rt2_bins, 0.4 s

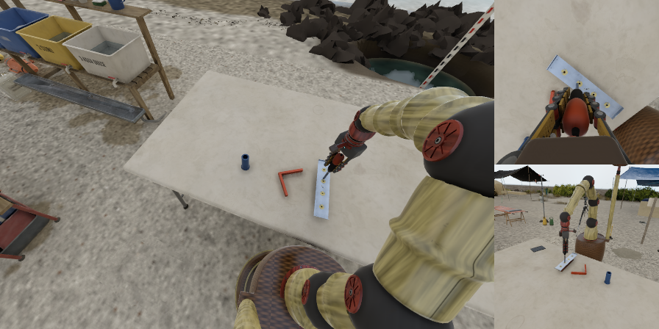R 521 -99 183, 2 1 -100, -82 -57 -2, 31. Base. Camera 45 201 869, 52 8 -85, 16 -99 0

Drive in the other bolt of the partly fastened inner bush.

0 127 130 126 128 128 128 226 128 128 128
